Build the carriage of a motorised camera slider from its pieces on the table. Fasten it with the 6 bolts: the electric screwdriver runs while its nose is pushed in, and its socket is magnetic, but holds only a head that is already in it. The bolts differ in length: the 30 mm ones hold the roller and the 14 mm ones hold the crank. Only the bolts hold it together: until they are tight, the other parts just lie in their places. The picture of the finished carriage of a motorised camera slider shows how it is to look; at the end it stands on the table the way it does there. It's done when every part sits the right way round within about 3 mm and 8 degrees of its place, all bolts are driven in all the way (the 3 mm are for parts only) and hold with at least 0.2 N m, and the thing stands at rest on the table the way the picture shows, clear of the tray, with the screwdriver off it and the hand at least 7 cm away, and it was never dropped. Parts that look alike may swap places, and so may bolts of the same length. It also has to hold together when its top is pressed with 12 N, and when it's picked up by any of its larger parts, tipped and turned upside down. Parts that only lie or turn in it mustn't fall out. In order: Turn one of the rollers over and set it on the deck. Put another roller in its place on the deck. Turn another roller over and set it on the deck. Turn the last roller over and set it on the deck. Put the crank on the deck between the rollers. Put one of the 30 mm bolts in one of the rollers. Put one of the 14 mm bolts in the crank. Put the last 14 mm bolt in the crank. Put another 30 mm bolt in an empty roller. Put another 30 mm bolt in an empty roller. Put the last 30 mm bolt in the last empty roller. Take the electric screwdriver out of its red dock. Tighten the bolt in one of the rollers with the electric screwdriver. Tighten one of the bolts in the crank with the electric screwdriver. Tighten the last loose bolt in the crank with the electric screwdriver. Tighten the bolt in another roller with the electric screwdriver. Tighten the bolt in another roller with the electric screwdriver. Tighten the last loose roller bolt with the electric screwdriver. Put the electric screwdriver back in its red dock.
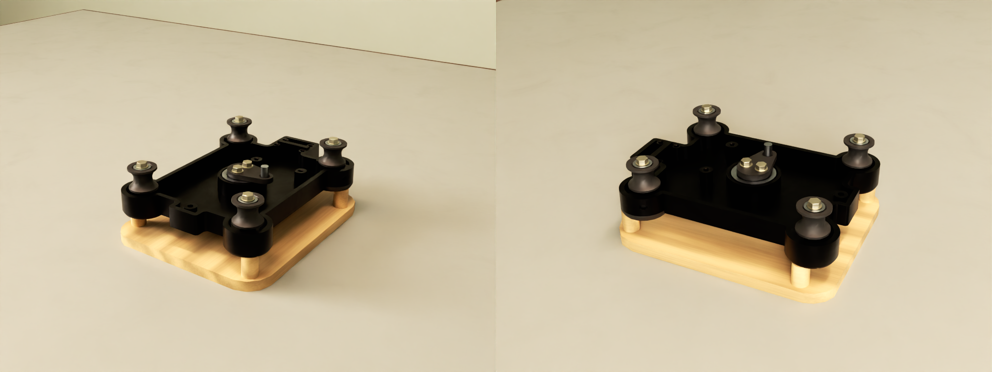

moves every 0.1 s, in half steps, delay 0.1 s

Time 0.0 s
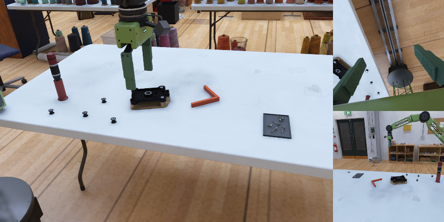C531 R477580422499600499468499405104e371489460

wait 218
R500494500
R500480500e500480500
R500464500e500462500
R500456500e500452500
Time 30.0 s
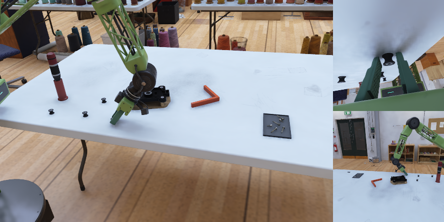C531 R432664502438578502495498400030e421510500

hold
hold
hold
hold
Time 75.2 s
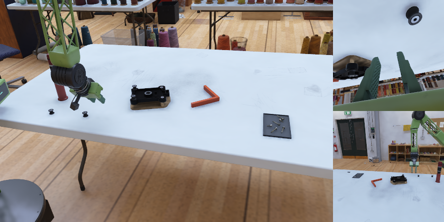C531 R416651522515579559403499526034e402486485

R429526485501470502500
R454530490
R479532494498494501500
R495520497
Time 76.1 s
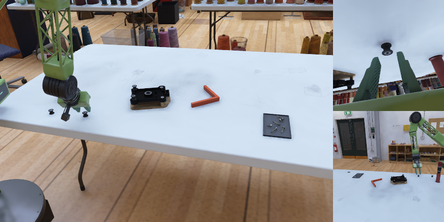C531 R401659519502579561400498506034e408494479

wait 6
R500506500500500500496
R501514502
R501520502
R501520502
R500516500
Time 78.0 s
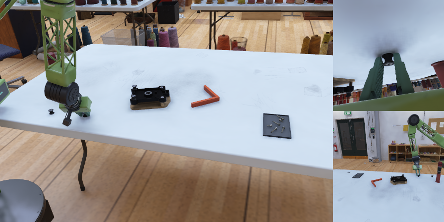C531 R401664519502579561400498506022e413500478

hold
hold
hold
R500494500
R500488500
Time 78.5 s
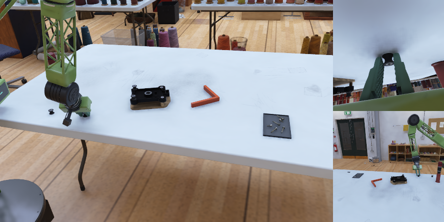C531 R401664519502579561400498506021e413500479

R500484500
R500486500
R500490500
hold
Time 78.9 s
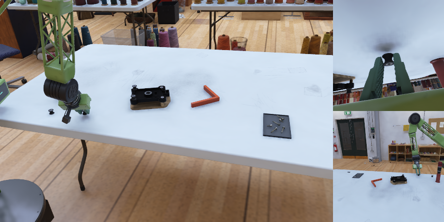C531 R401661519502579561400498506021e410496479

hold
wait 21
R502498499
R507488499500500497500
R516476500498498494500
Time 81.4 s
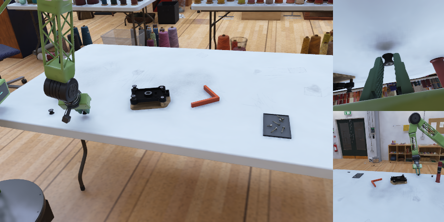C531 R401661519502579561400499506021e410496479

R536464498494496487500
R557458495489494481500
R569460493480492477500
R570464495473490478500
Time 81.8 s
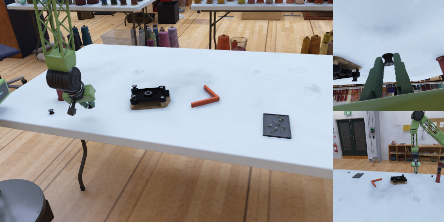C531 R410653518509582556400510502021e403487482

R568468496470490481500
R567472495469490482500
R569474493467490484500
R571474494468490485500
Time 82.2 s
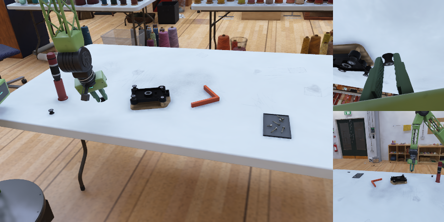C531 R425647517517591538403523490021e393477492

R576476493467492486500
R580480491465492488500
R581484493464494489500
R581486490464496489500
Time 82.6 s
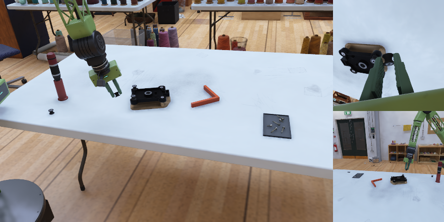C531 R442642515524596517407528477021e388473502

R560490493474498491500
R534494497486500496500
R520496499493500498500
R516500500494500500500
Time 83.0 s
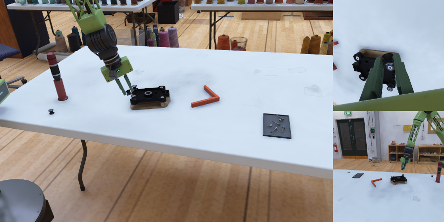C531 R452640514529596502408528472021e389474508

R514500498496500501500
R514498498496498501500
R514498501494498500500
R514500501493500501500
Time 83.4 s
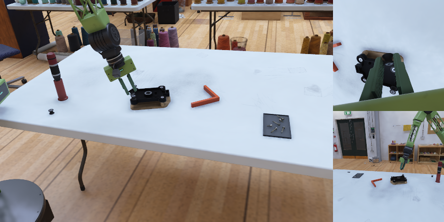C531 R456640514530596498409528470021e390475510

R514498498
R516498497494500500500
R516498497494500500500
R516498500494500500500
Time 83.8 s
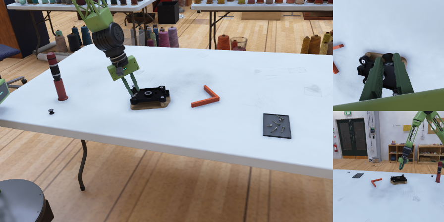C531 R459640514529595494409526469021e391475511

R514498498494500500500
R533500498487500498500
R567500498475502498500
R591500495467504499500
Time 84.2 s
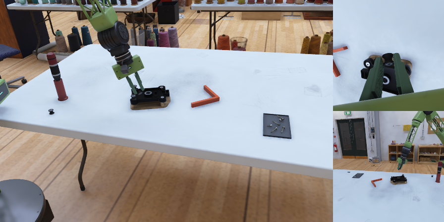C531 R465640513530594487409525467021e392477513

R601500494463504500500
R603496490463506500500
R605494493464510502500
R604494492467512502500
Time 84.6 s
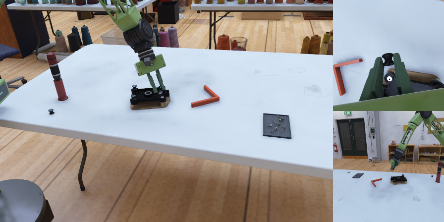C531 R486640511528588462407515466021e402488522

R603496493469512503500
R601500491471514504500
R601506491473518505500
R600514493476520505500
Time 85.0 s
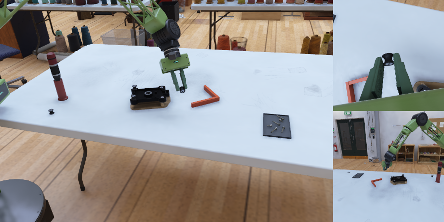C531 R508639510520579442404505474021e414505528

R595520494481520506500
R588526495484518506500
R580530497487518506500
R574534499490518504500
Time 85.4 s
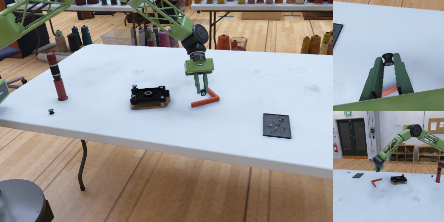C531 R528644509506571430401497488021e429530532

R567534500493516501500
R562536499494514500500
R561538497499514498500
R560546496500512494500
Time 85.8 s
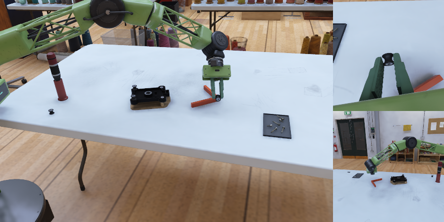C531 R543652509495568427400495502021e441566533

R557554495501508489500
R541552496501504492500
R521542497500502494500
R509526498
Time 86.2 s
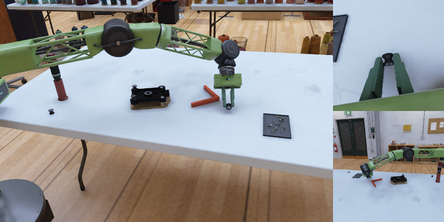C531 R552661508495569428400500507021e445586532

hold
hold
hold
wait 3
R500502500500500500515
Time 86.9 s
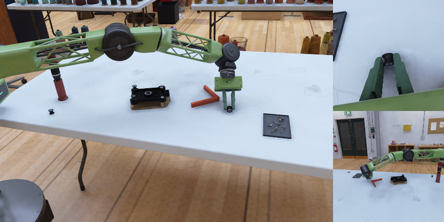C531 R552663508496569428400501507021e445590532

R500502500500500500509
hold
hold
hold
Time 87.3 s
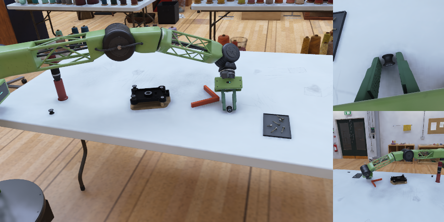C531 R552663508496569428400501507030e445590532

R499490498
R500476497498498501500
R500474497497488503500
R502486499497476505500
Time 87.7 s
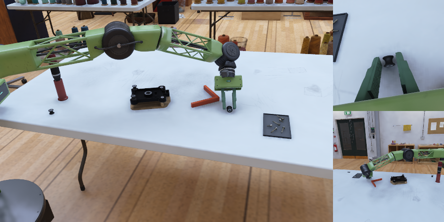C531 R552661508496569428400501506030e445588532

R501492502495468507500
R503496500495466507500
R503498500495464507500
R503496500498462507500
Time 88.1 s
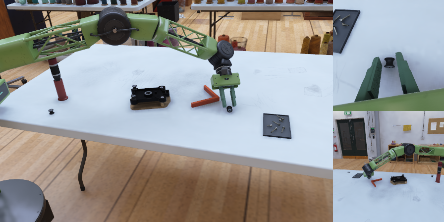C531 R553659508508566426401496485030e443573533

R501498502500462506500
R503496500500462506500
R503498500501462507500
R503500503502464506500
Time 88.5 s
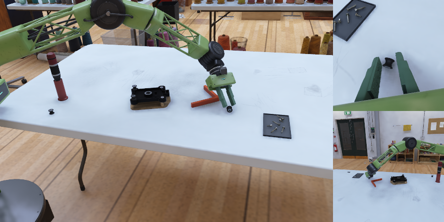C531 R553658508526566429410491458030e439558532

R501496502502464506500
R503498503502462506500
R503498503504462505500
R503498503504462505500
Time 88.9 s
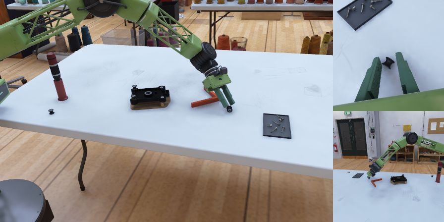C531 R554658508541568440426487434030e436546529

R501498502505462506500
R501498502507464505505
R501498502507464505500
R503498503505462503500
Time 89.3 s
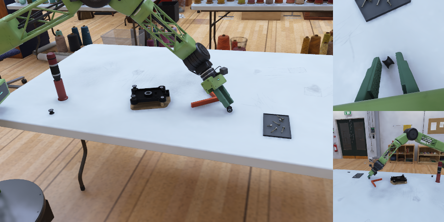C531 R554658509554572455447487416034e434537523

R501496502507462502497
R500498503508462503500
R501498504508462503500
R501498502508462503500
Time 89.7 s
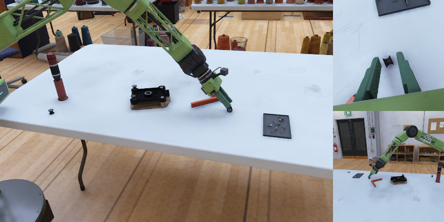C531 R555657510562575478477491403032e432530514

R503498500508462501500
R503498503508462501500
R501498504508462501500
R503498503508462501500
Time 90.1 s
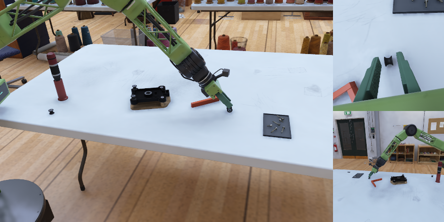C531 R555657510565576498501496400032e431528507

R503500500508464501500
R504498502507462499500
R503498503507462499500
R501500502507462499500
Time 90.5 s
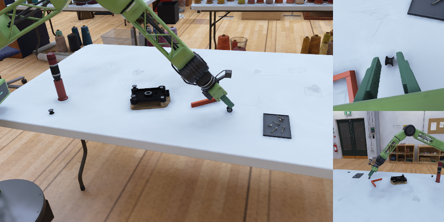C531 R555656511561576522532501405032e432529496

R501502502507462499500
R503502500509462498500
R501500502507462496500
R500500500506462498500
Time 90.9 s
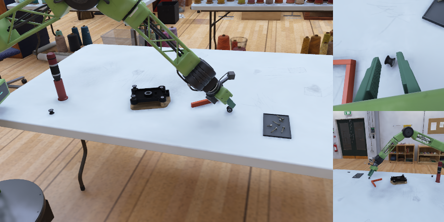C531 R555657512554574540554505416032e434533490

R500502503506462498500
R500502503505462496500
R498502501505462496500
R498502501505462496500
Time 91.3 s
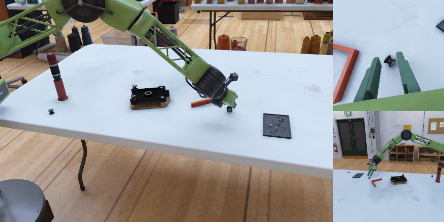C531 R555657512540571558578506438032e438544483

R498502501502462496500
R498502501502462496500
R497502500502464496500
R497506500500464494500
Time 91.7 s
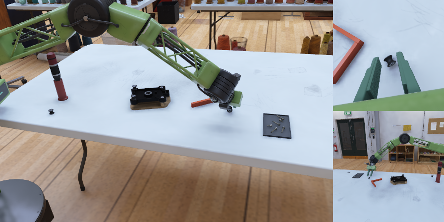C531 R554657512524569568593505463032e441555480

R498502501500464494500
R498502501499466496500
R499508498497472497500
R498512501499482498500
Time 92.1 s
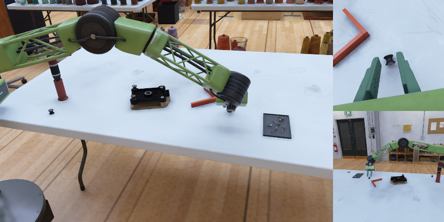C531 R554658512510569571599502485032e443564479

R498514501502492499500
R501506502502498499500
hold
R500502500
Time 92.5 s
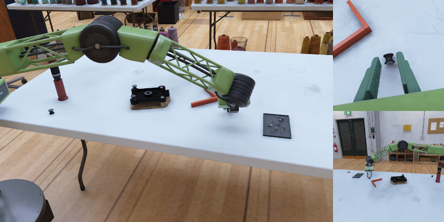C531 R554660512505569572600500493032e445570479

hold
hold
hold
hold
hold
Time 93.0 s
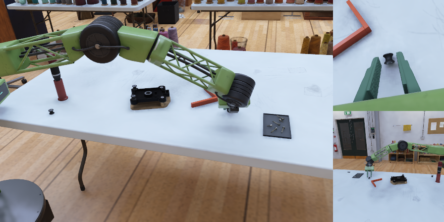C531 R554660512505569572600500493032e445570479

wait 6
R500504503500500500503
R501512507500500500503
R499518508500500500503
R500518506500500500495
R500512500
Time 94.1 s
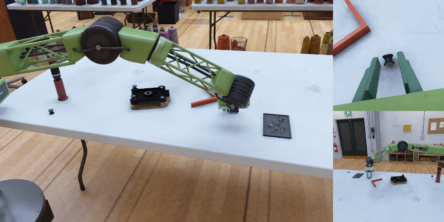C531 R554662514505569572600500493035e445572479

hold
R500500500
R500500500500500500483
hold
